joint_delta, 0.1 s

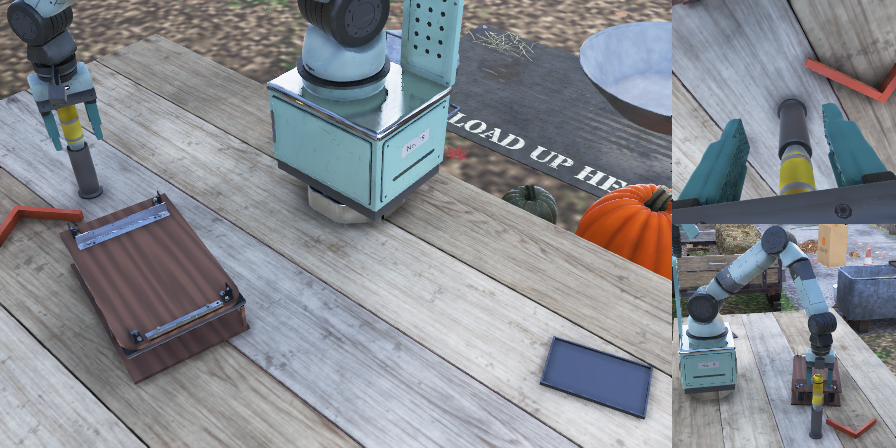R joints 16 44 -33 106 36 41 40, 366 -335 171, 0 1 -100, 94 -34 0, 60. Camera 835 708 871, -56 -51 -66, -67 75 -1

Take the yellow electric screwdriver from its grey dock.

R526507500484497509483500
